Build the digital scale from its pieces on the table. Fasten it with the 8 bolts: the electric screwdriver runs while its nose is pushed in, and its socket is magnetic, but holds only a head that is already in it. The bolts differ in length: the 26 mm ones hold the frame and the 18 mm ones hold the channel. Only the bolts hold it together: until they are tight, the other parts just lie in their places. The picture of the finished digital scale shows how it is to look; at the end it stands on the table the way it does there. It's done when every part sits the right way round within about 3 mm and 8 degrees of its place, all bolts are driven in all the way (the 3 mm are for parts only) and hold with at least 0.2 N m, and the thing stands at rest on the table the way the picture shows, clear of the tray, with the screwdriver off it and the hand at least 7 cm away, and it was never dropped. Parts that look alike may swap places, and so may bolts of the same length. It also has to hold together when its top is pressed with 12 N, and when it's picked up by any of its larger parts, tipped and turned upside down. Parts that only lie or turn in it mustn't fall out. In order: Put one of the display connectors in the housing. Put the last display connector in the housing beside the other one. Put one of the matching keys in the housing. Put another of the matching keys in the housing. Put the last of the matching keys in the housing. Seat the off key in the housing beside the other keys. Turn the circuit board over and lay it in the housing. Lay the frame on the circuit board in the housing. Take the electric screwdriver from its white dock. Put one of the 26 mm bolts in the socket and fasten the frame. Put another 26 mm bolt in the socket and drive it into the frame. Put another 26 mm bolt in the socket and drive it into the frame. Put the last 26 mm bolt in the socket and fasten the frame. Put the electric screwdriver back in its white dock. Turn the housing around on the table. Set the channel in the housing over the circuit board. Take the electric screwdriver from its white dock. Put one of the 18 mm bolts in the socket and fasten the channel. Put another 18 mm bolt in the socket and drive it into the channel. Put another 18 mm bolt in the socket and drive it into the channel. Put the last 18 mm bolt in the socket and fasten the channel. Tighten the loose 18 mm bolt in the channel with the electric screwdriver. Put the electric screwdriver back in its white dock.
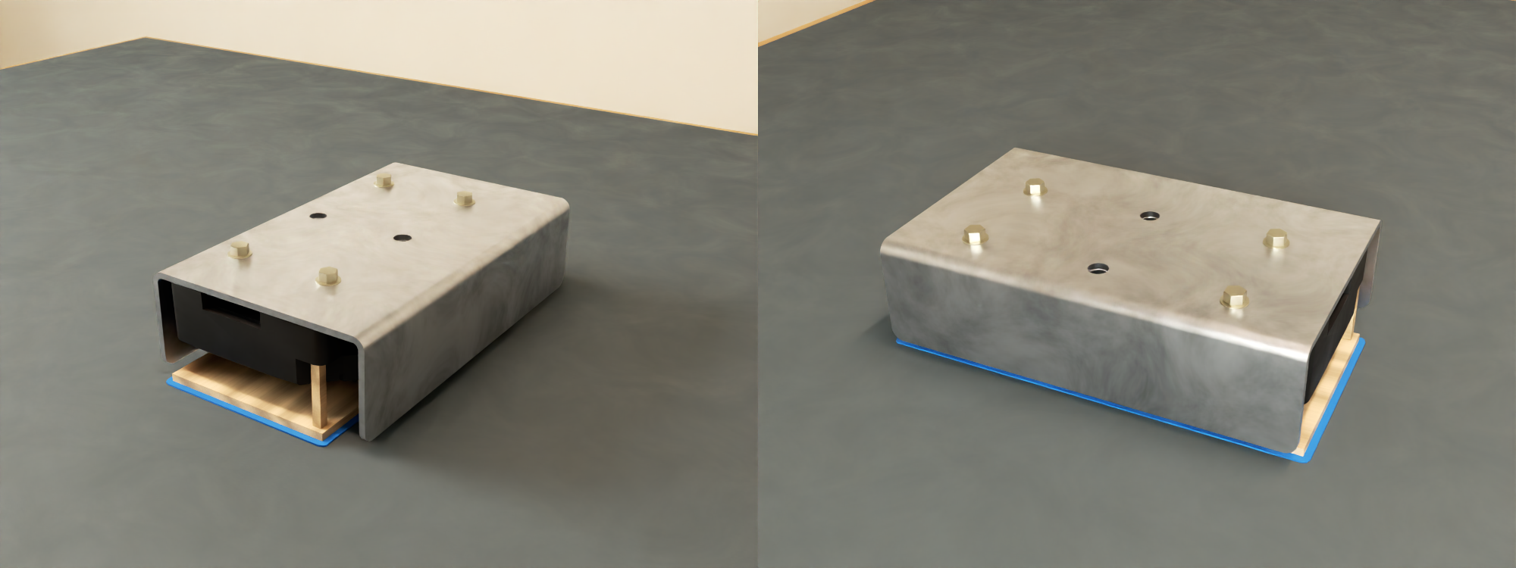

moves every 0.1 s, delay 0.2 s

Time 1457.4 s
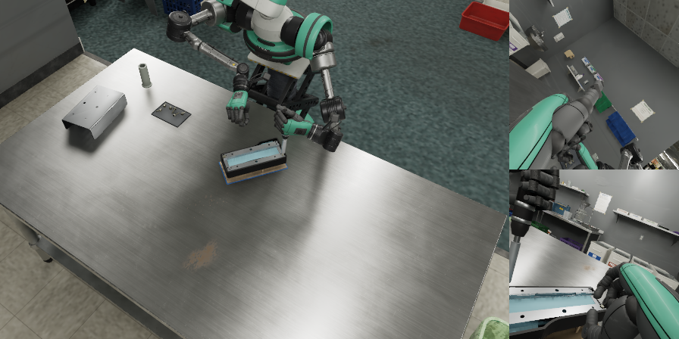C551 R492803553514583445469451419007t517531607i518563608m506544574r490540566l478539559e426756648 L523762538448479583582514555000t566405579i522458573m505460572r489463570l471458572e582813586

L499500504495500499500
L498501508495500499500
L498501510494500498500
L498501512493500498500
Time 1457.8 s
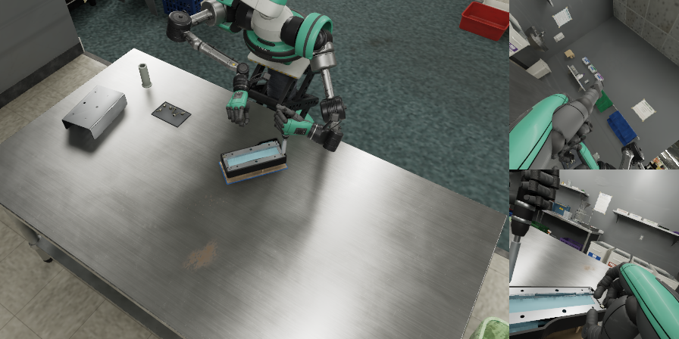C551 R492803553514583445469451419007t517531607i518563608m506544574r490540566l478539559e426756648 L523762539448481584582515555000t566405579i522458573m505460572r489464570l472458572e582814587

L497501513494500499500
L497501513495500499500
L498500509496500499500
hold
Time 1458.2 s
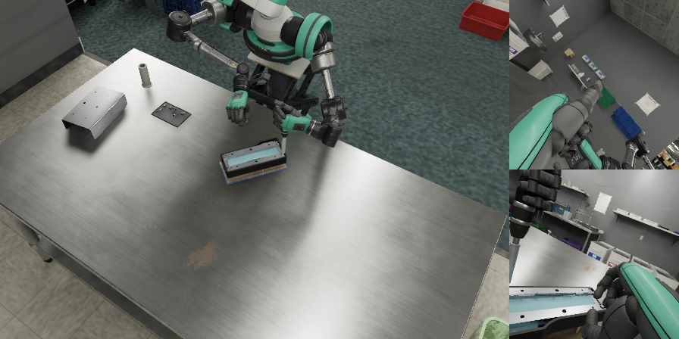C551 R492803552514583445469451418007t517531607i518563608m506544574r490540566l478539559e426756648 L522763544448488584583518554000t566405579i522458573m505460572r489464570l471458572e583816589

hold
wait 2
L500499501
L500500501
L500502501
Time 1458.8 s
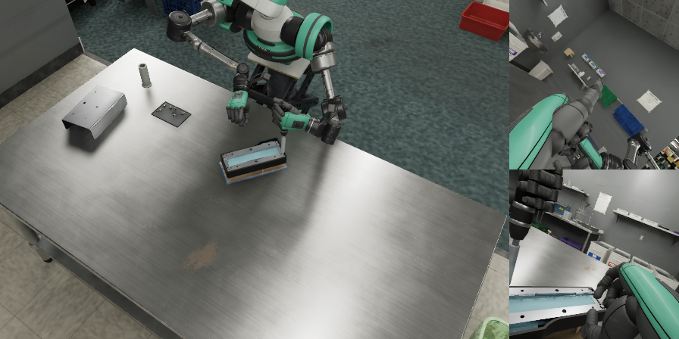C551 R492803552514583445469451419007t517531607i518563608m506544574r490540566l478539559e426756648 L521764546448490585583518553000t566405579i522458573m505460572r489464570l471458572e583816589

L500503501
L500504500
L500504500
L500504501
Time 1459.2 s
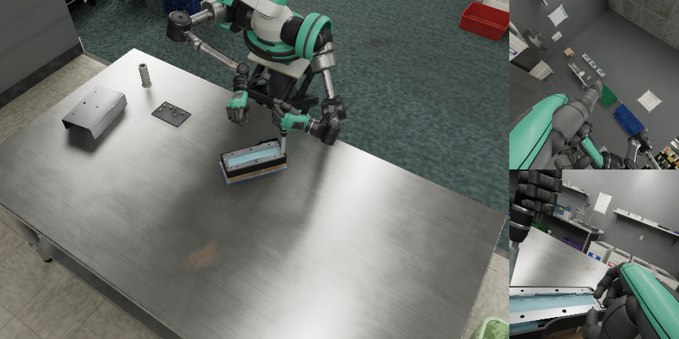C551 R492803552514583445469451419007t517531607i518563608m506544574r490540566l478539559e426756648 L521765546448490585583518553000t566405579i522458573m505460572r489464570l471458572e583817590

L500504501
L500504501
L500504501
L500504501
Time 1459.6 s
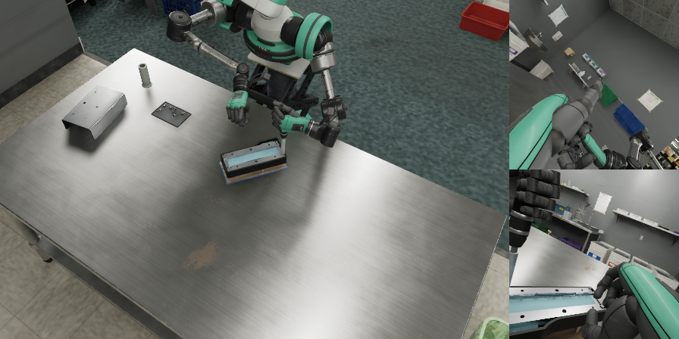C551 R492803552514583445469451419007t517531607i518563608m506544574r490540566l478539559e426756648 L521768546448490585583518553000t566405579i522458573m505460572r489464570l471458572e583817590

L500505500m500499495
hold
hold
L500503499
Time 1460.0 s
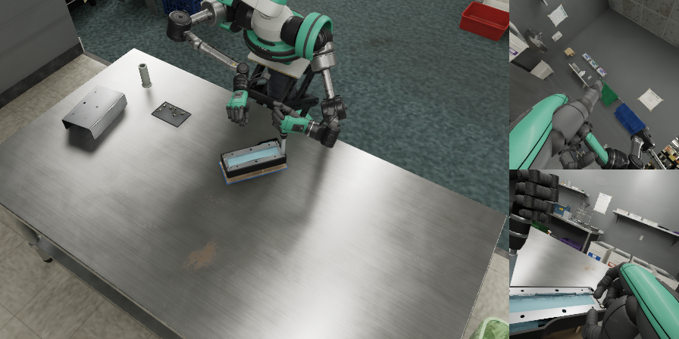C551 R492803553514583445469451419007t517531607i518563608m506544574r490540566l478539559e426756648 L521768546448491585583519553000t566405579i522458573m505460572r489464570l472458572e583818591

L500504499
hold
L499504499
hold
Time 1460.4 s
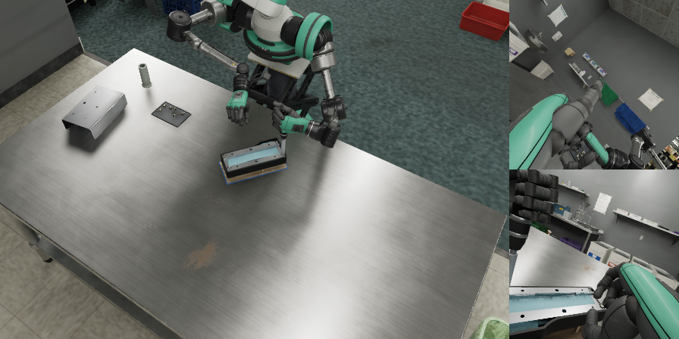C551 R492803553514583445469451419007t517531607i518563608m506544574r490540566l478539559e426756648 L521769546447492585583519553000t566405579i522458573m505460572r489464570l472458572e583818591

L500504499
L500504499
hold
L499504499
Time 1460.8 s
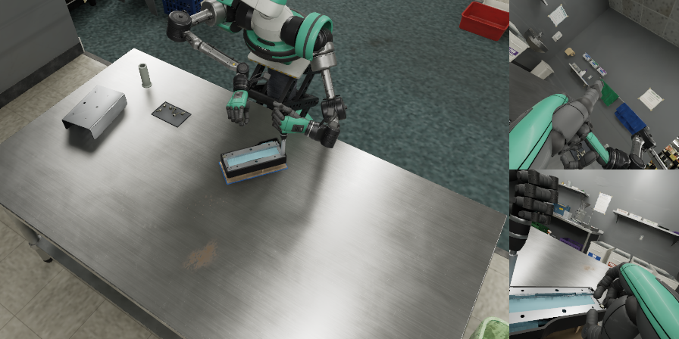C551 R492803553514583445469451419007t517531607i518563608m506544574r490540566l478539559e426756648 L521769546447492585583519553000t566405579i522458573m505460572r489464570l472458572e584818591

hold
L500504499
L500504499
hold
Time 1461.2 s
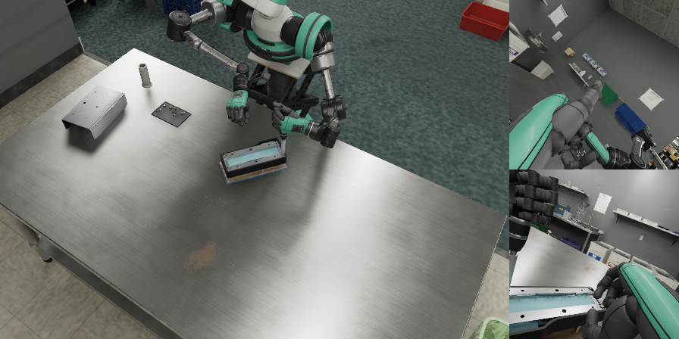C551 R492803553514583445469451419007t517531607i518563608m506544574r490540566l478539559e426756648 L521769546447492585583519553000t566405579i522458573m505461572r489464570l472458572e584818591

L500505499
hold
hold
hold
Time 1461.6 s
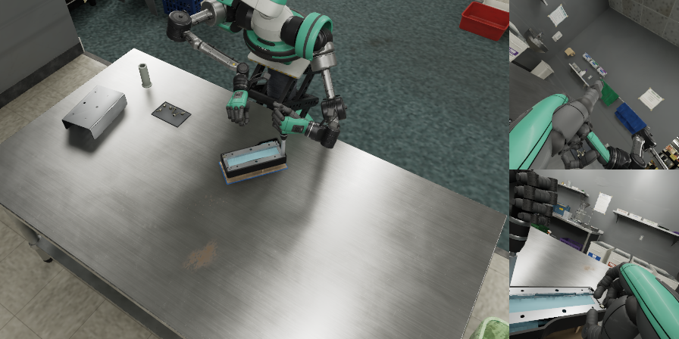C551 R492803553514583445469451419007t517531607i518563608m506544574r490540566l478539559e426756648 L522770546447492585583519553000t566405579i522458573m505461572r489464570l472458572e584818591

L499504498
hold
L499504499
L500505499
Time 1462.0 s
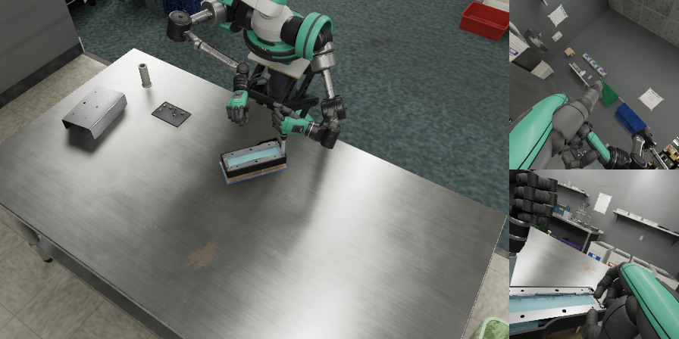C551 R492803553514583445469451419007t517531607i518563608m506544574r490540566l478539559e426756648 L521770546447492585583519553000t566405579i522458573m505461572r489464570l472458572e583818591

hold
hold
hold
hold
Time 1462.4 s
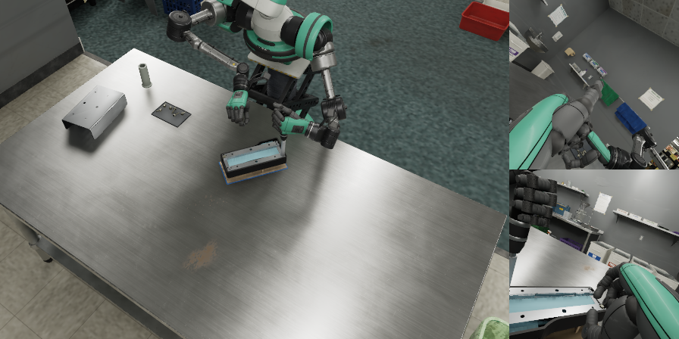C551 R492803553514583445469451419007t517531607i518563608m506544574r490540566l478539559e426756648 L521770546447492585583519553000t566405579i522458573m505461572r489464570l472458572e584818591

L499505499
hold
hold
hold
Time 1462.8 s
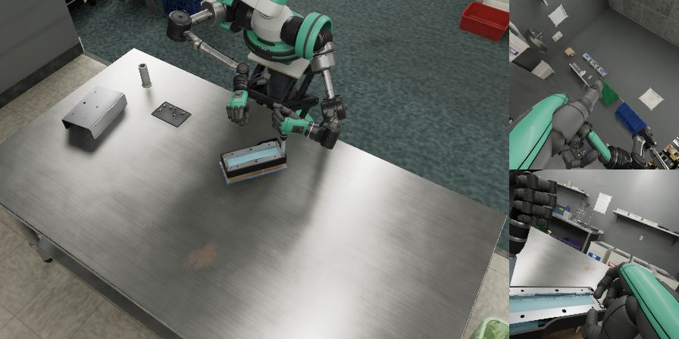C551 R492803553514583445469451419007t517531607i518563608m506544574r490540566l478539559e426756648 L521771546447492585583519553000t566405579i522458573m505461572r489464570l472458572e584818591

L500504499
hold
L500505499
hold
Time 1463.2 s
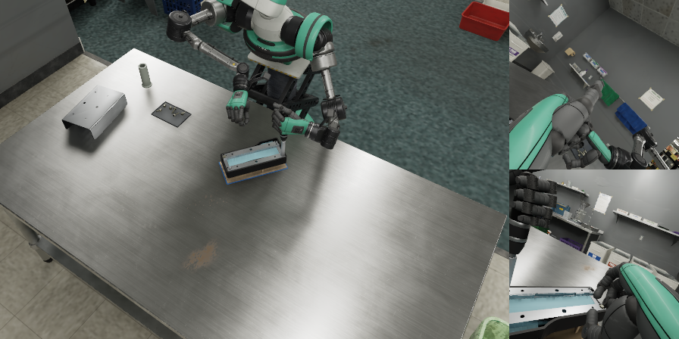C551 R492803553514583445469451419007t517531607i518563608m506544574r490540566l478539559e426756648 L521771546447492585583519553000t567405579i522458573m505460572r489463570l471458572e584818591

hold
hold
hold
hold
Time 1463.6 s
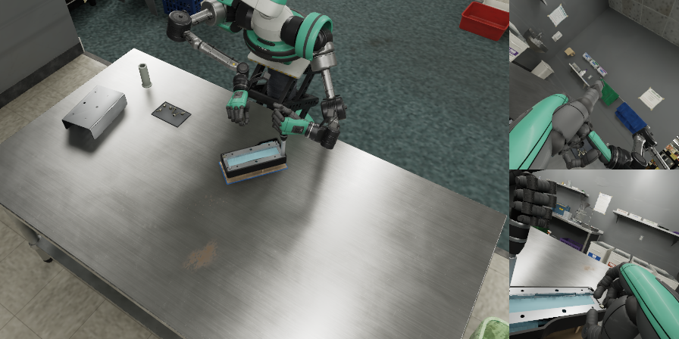C551 R492803553514583445469451419007t517531607i518563608m506544574r490540566l478539559e426756648 L521771546447492585583519553000t567405579i522458573m505460572r489463570l472458572e584818591

hold
Le482507503
hold
L498503499
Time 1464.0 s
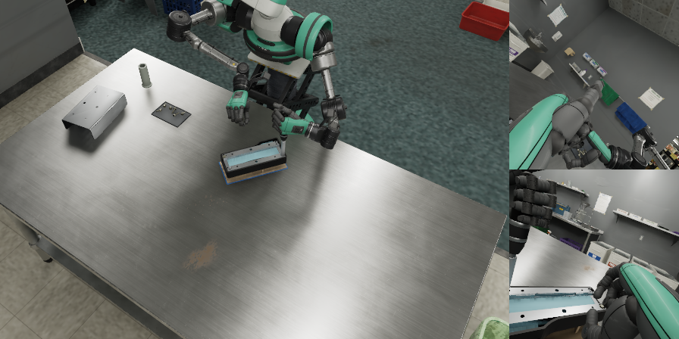C551 R492802553514583445469451419007t517531607i518563608m506544574r490540566l478539559e426756648 L522771546447492585583519553000t567405579i522458573m505460572r489463570l472458572e581819591

L499499499
L500496499
L500495500
L499493500501500500500
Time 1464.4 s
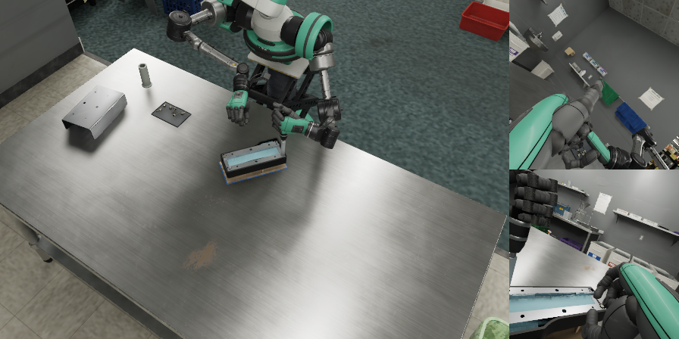C551 R492803553514583445469451419007t517531607i518563608m506544574r490540566l478539559e426756648 L521769546448492585583519553000t567405579i522458573m505461572r489464570l471458572e579819591

L499487501
L500483502
L500483501
L500487500
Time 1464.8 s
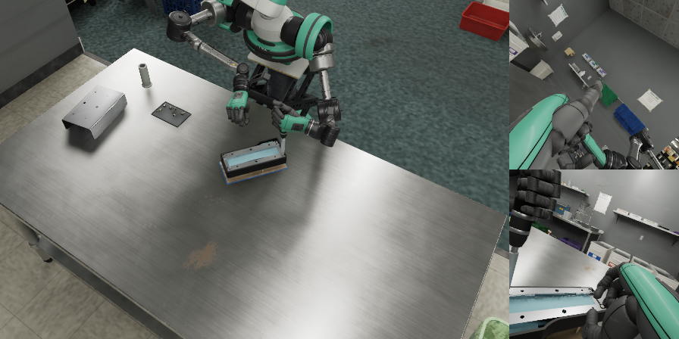C551 R492803553514583445469451419007t517531607i518563608m506544574r490540566l478539559e426756648 L521765546448491585583518553000t566405579i522459573m505461572r489464570l471458572e579818590

hold
hold
hold
hold
hold
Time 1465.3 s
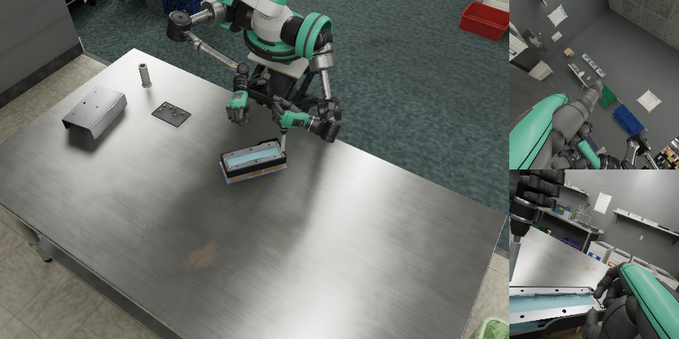C551 R492803552514583445469451419007t517531607i518563608m506544574r490540566l478539559e426756648 L521762546448491585583518553000t566405579i522459573m505461572r489464570l471458572e579817589

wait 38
R493501505503501501500 L500494501
R484502511508502500500 L500488501
R472504519514504500500 L497482504500501500500
R463506526519506500500e485483522 L494477507501502501500
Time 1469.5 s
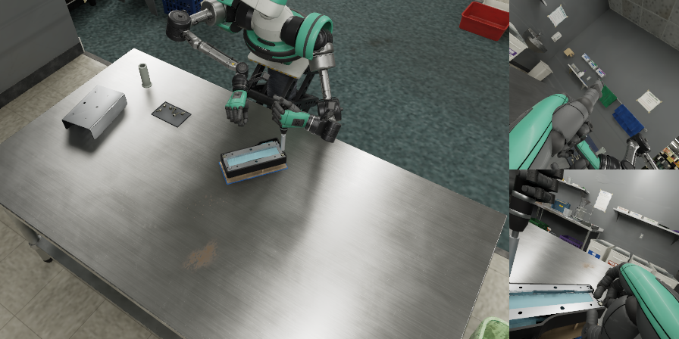C551 R489804555512586450468456416007t517531607i518563608m506544574r490540566l478539559e424755650 L521760546448491585583518553000t566405579i522459573m505461572r489464570l471458572e578816588

R459507529520509499500 L491473509501503502500
R459508530520511499500e487487521 L490471511501503503500
R458509531519515499500 L489470511501504503500e488494492
R458509531517520498500 L488469510502504502500
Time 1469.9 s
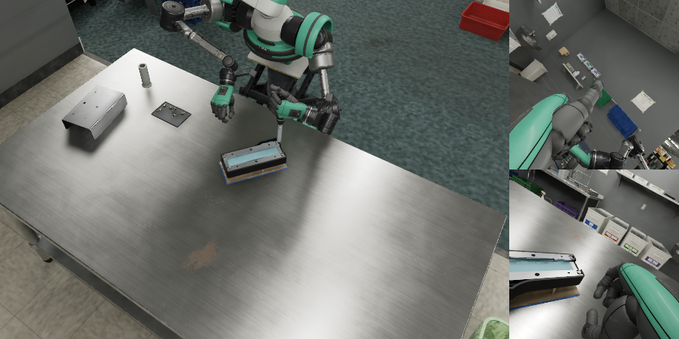C551 R471807567508596474456480412007t517531607i518563608m506544574r490540566l478539559e417749660 L518749550451487587584520550000t566405579i522459573m505461572r489464570l471458572e575814585

R459505530514524499500 L487464513501503503500
R462512530513526499500t500501500i500499500 L484473513502504503500
R465509525510527500500t500502499i500498499 L480474510503505504500
R468509522508528500500t501505498i501495498m500500497r500500497l501500498 L475477507503505504500
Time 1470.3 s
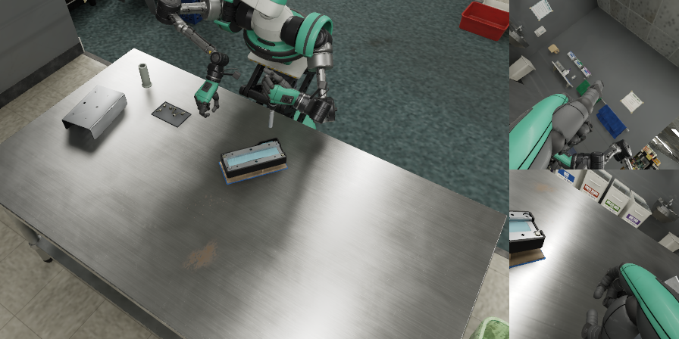C551 R454811581506600493429499430007t517531607i518563608m506544574r490540566l478539559e414747666 L512735555458483589586522545000t566405579i522459573m505461572r489464570l471458572e569809581

R470507521506528501500t500501500i500499500m499500500r499500500l501500500 L472482508503505504500
R472505520505528502500t500499501m500500501r500500501e501499499 L470487509503506504500
R475505519503529502500m500500502 L468493507503506505500
R478505518502529502500 L468498505503506505500
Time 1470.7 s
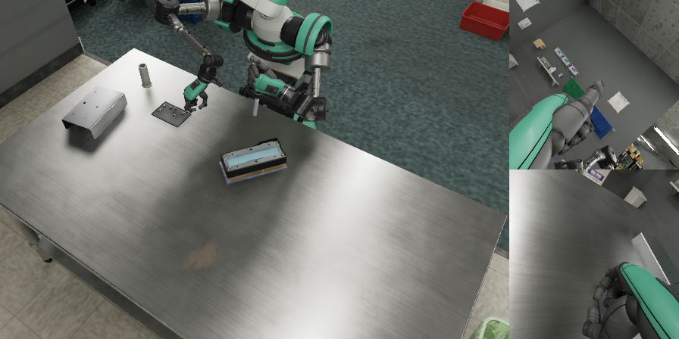C551 R440815590504600500407504464004t518534606i518561608m506544573r490540565l479539559e413748667 L500727558467476591589526539000t566405579i522459573m505461572r489464570l471458572e559806580

R478506517501529503500 L467507502503505504500
R478504515501529503500e501502496 L468512500502504503500
R479504515501528503500 L469515499502504503500e485499502
R480504515501528503500e503497497 L470517497502504503500e493494501
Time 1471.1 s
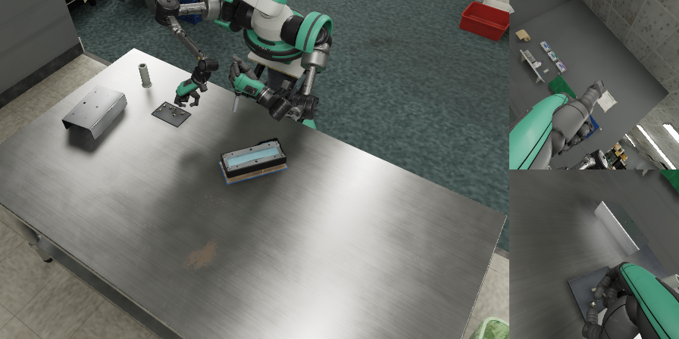C551 R430817597502600500400502507005t518532607i518561608m506544574r490540566l479539559e413749666 L486729559477470593590530532000t566405579i522459573m505461572r489464570l471458572e548805581

R480502516501528503500e503495498 L474511499501503503500i500500497e495488499
R481507518501528503500e503496497 L476515498501503502500
R484510512501521502500e503496496 L481510498501502502500
R490516506501512501500 L486508500501502501500e492497501
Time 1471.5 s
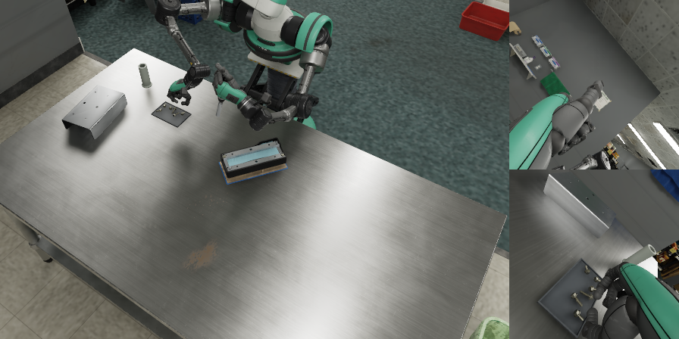C551 R421819604498600501412498548005t518532607i518562608m506544574r490540566l479539559e414747666 L474736557484466593590533528000t566405579i522459573m505461572r489464570l471458572e544802582

R496513502500505500500e500506497 L492505500
R499501501499502501500
R501502503
hold
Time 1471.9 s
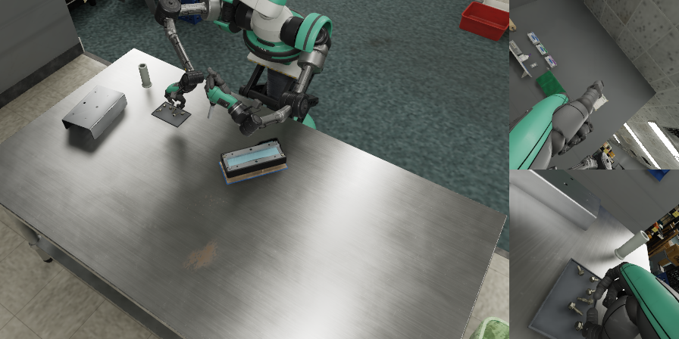C551 R418824606497600502419497558005t518532607i518562608m506544574r490540566l479539559e414748664 L470738557486465593590534526000t566405579i522459573m505461572r489464570l471458572e541800582

hold
hold
hold
hold
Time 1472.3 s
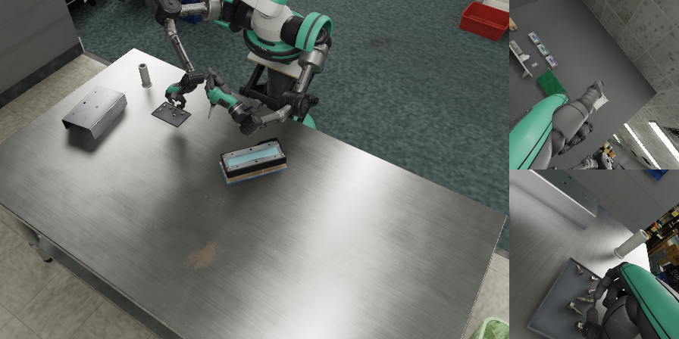C551 R418825606497600502419496558005t518532607i518562608m506544574r490540566l479539559e414749664 L470739556486465593590534527000t566405579i522459573m505461572r489464570l471458572e541801582

hold
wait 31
R500501500t500497500i500503500
R498505497500500499500t500496501i500504500
R495511493499500498500t500496500
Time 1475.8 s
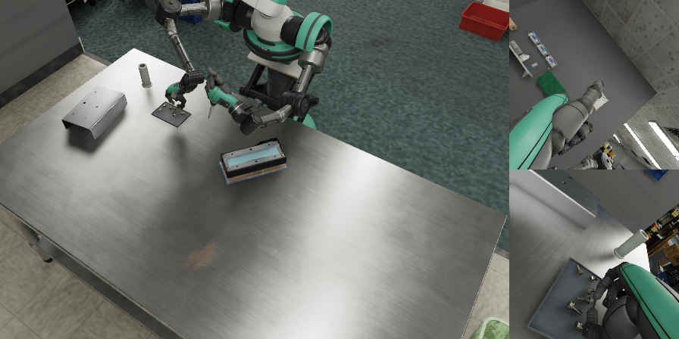C551 R418824606497600502419496558005t518532607i518562608m506544574r490540566l479539559e414749664 L470739557486465593590534527000t566405579i522459573m505461572r489464570l471458572e541801582

R493516491499500498500
R494519491499501498500
R496518494
R498514498499500500500
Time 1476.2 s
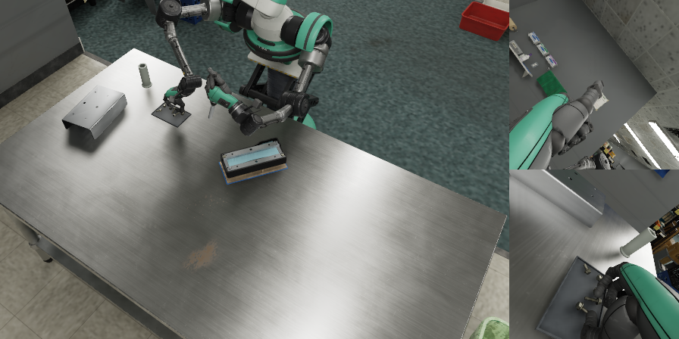C551 R416830602500600501419499558011t518528607i518565608m506544574r490540566l479539559e415753662 L470739557486465593590534527000t566405579i522459573m505461572r489464570l471458572e541801582

R500508500 L500498501499500501500
hold
hold
hold
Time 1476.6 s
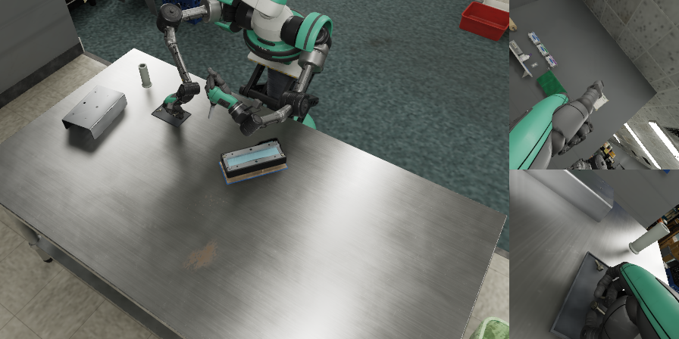C551 R416836601500600501419500559012t518528607i518565608m506544574r490540566l479539559e415755661 L470738557486465593590534527000t566405579i522459573m505461572r489464570l471458572e541800582

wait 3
R500501500
R500502500
R500503500
R500503500
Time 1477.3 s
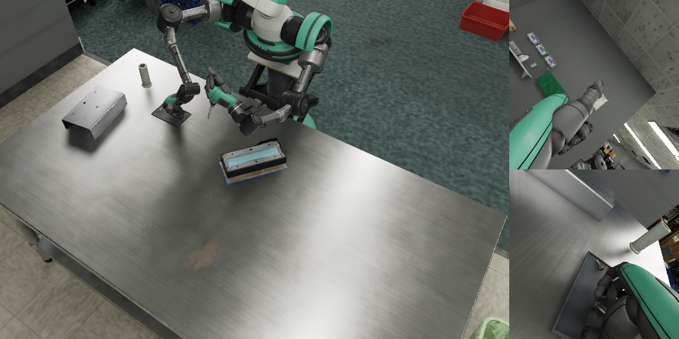C551 R415836601500600500419500559012t518528607i518565608m506544574r490540566l479539559e415755661 L470738557486465593590534527000t566405579i522459573m505461572r489464570l471458572e541800582

R500502501
R500502501
R500502501 L501499501
R500499500 L500499501
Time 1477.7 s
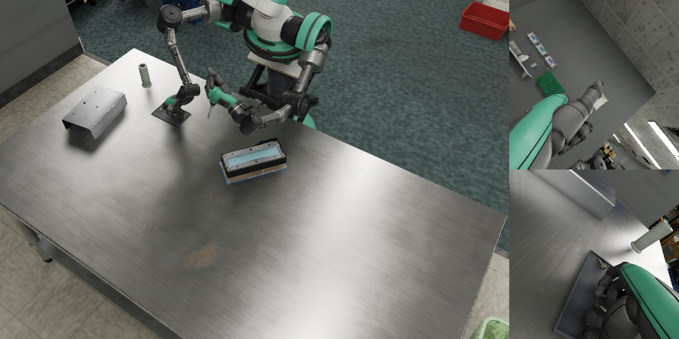C551 R415837601500600500419500559011t518528607i518565607m506544574r490540566l479539559e415756660 L470738557486465593590534527000t566405579i522459573m505461572r489464570l471458572e541800582

R500499501
Ri499501500
hold
hold
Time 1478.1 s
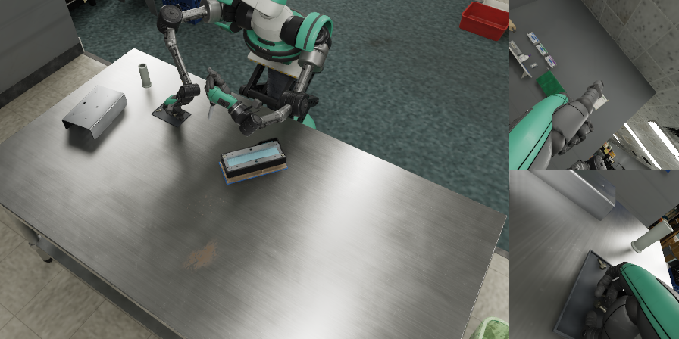C551 R415837601500600500419500559012t518528607i517566607m506544574r490540566l479539559e415756660 L470739557486465593590534527000t566405579i522459573m505461572r489464570l471458572e541800582

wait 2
Ri500499500
Rt500504500i500496500
Rt500502499i500499499
Rt500504499i500498499m500500497r500500497l500500498
Ri500498499
Rm500500497r500500497l500500497
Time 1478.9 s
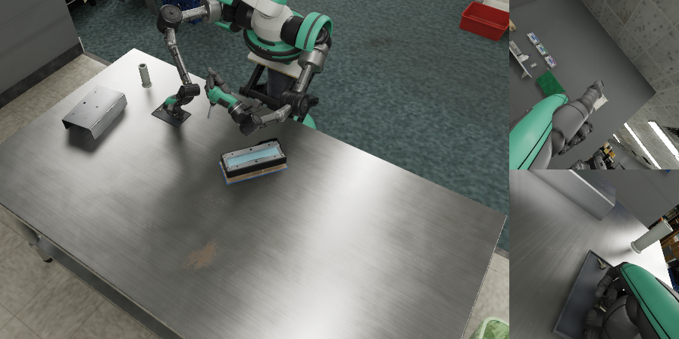C551 R415837601500600500419500559009t518530606i518564607m506544574r490540566l479539559e415756661 L470739557486465593590534527000t566405579i522459573m505461572r489464570l471458572e541800582

Rm500500497r500500497
Rt500501499i500499500m500500497r500500497l500500498
Ri500499500m500500497l500501498
Rt500501500i500499500m500500497r500501498
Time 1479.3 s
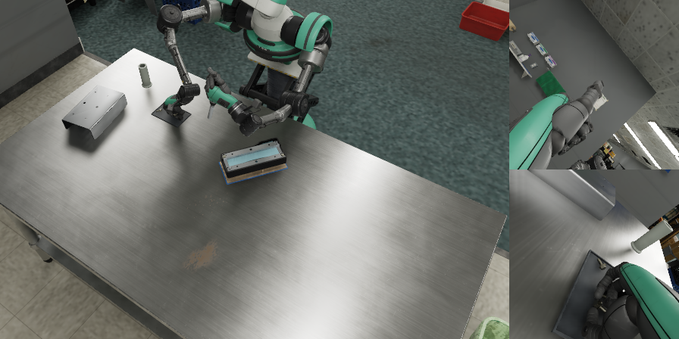C551 R415837601500600500419500559005t518533606i518562606m506544570r490540562l479539556e415756660 L470739557486465593590534527000t566405579i522459573m505461572r489464570l471458572e541800582

Rt500501500i500498500l500501499
Rt500502500r499501499
hold
Rt500502500i500499500
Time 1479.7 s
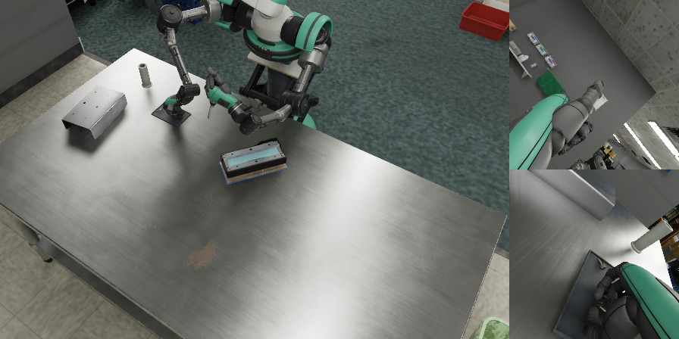C551 R415837601500600500419500559003t518534605i518560607m506544566r490541560l478541554e415756660 L470739557486465593590534527000t566405579i522459573m505461572r489464570l471458572e541800582

hold
Ri500498500
hold
Rt500502500
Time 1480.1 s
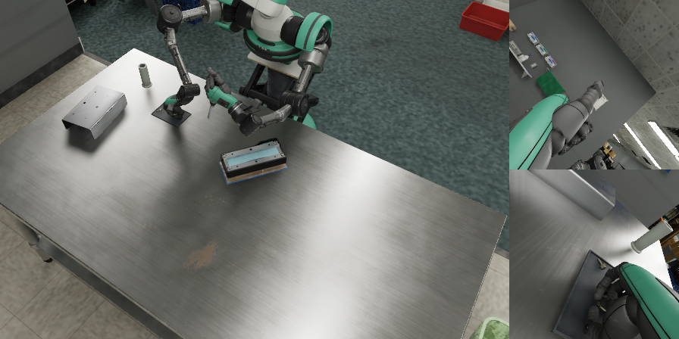C551 R415837601500600500419500559001t518535605i518560607m506544566r490541559l478541554e415756660 L470739557486465593590534527000t566405579i522459573m505461572r489464570l471458572e541800582

Ri500498499
Rt500502499
hold
hold
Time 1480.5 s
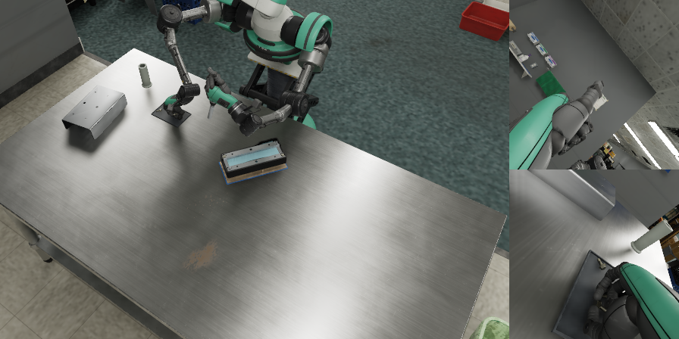C551 R415837601500600500419500559001t517536606i518559607m506544566r490541559l478541554e415756660 L470739557486465593590534527000t566405579i522459573m505461572r489464570l471458572e541800582

R500499500
R499497498
R498496495500499500500
R497497494
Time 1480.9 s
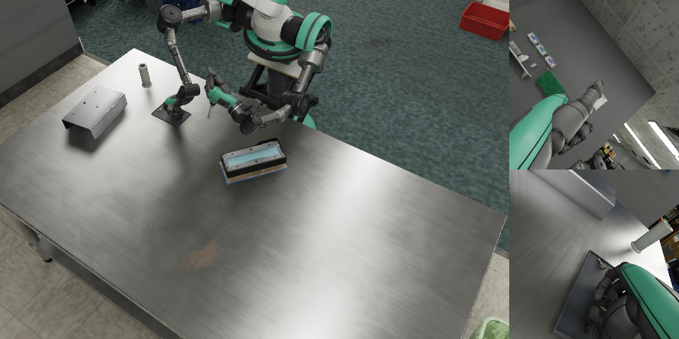C551 R415837601500600500419500559001t517536605i518559607m506544566r490541559l478541554e415756660 L470739557486465593590534527000t566405579i522459573m505461572r489464570l471458572e541800582

R496500494499499500500
R497503494
R498503496
hold
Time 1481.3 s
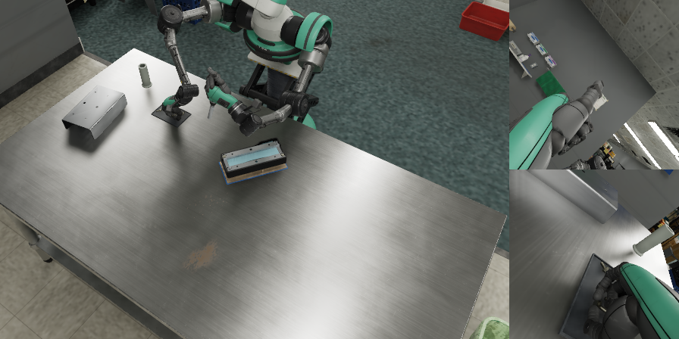C551 R414837598500600500418500558001t517536605i518559607m506544566r490541559l478541554e416757659 L470739557486465593590534527000t566405579i522459573m505461572r489464570l471458572e541800582

hold
hold
hold
hold
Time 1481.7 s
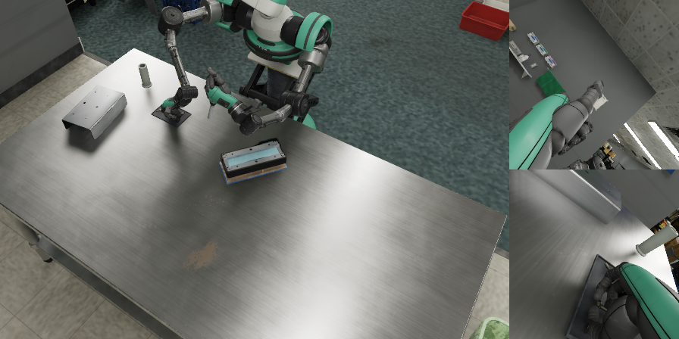C551 R413837597500600500418500558001t517536605i518559607m506544566r490541559l478541554e416757659 L470738557486465593590534527000t566405579i522459573m505461572r489464570l471458572e541800582

hold
Rt500501500i500499500
Rt500499500i500501500
hold
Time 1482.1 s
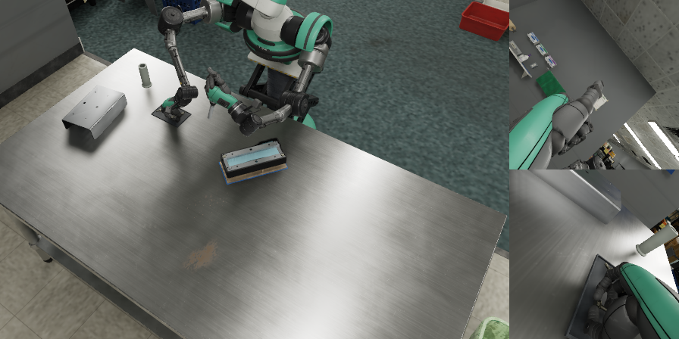C551 R413837597500600500418500558001t517536605i518559607m506544566r490541559l478541554e416757659 L470739557486465593590534527000t566405579i522459573m505461572r489464570l471458572e541800582

Rt500498501i500502500
Rt500497502i500502500
Rt500496500i499504500
Ri499503500
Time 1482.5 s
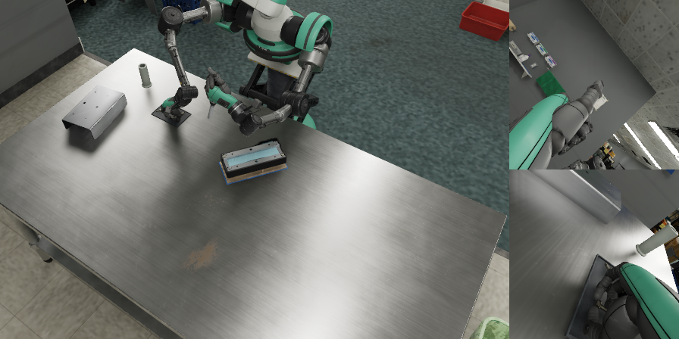C551 R413837597500600500418500558004t517534606i518561607m506544566r490541559l478541554e416757659 L470739557486465593590534527000t566405579i522459573m505461572r489464570l471458572e541800582

Ri500501500
Rt500498500i500501500m500500504r500500502l500499502
Rr500499503
R501496501r500500502l501499502
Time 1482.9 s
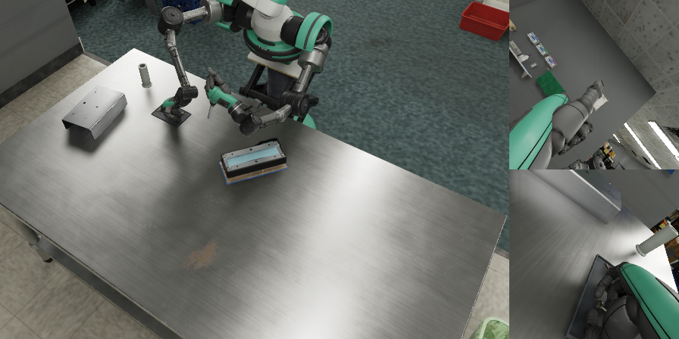C551 R413837597500600500418500558008t517531606i518564607m506544567r490541560l478541554e416757659 L470739557486465593590534527000t566405579i522459573m505461572r489464570l471458572e541800582

R501490501t500501501i500500501m500500505r500500505l501499504
R503484504t500501500r500500504
R506481508t501505498i501495498m500500502r500500502l500500501
R507481511t501510495i502490495m500500497r500500497l500500498
